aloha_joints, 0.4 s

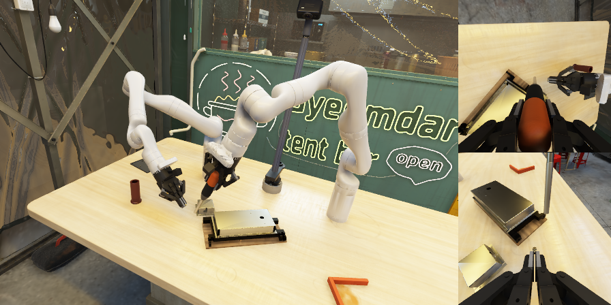R joints 115 -66 112 119 21 31 77, 460 -244 865, 11 73 -67, 99 -17 -2, 2. L joints 27 36 -9 66 -18 69 -18, 511 -82 1041, -7 -40 -91, -16 -90 41, 35. Camera 1173 251 1484, -83 -36 -42, -43 90 8
[0.467, 0.633, -0.150, 1.150, -0.317, 1.210, -0.318, 0.41, 2.007, -1.152, 1.955, 2.079, 0.360, 0.535, 1.338, 0.02]

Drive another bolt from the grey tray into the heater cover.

[0.466, 0.632, -0.150, 1.148, -0.319, 1.212, -0.318, 0.30, 2.121, -1.259, 1.984, 2.027, 0.357, 0.438, 1.360, 0.00]
